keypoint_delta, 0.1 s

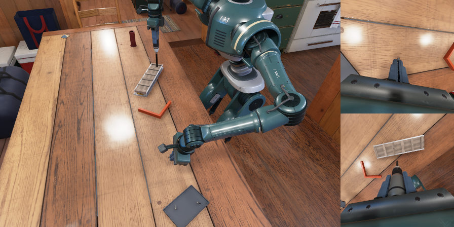R -78 536 1112, 0 100 0, 24 0 97, 30. L 7 748 525, -31 91 26, -3 -28 96, 2. Base. Camera 822, 0 69 72, 100 0 0

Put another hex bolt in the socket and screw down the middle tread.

R500499500507500529492500470 L498507542490485525484490518 B500500500
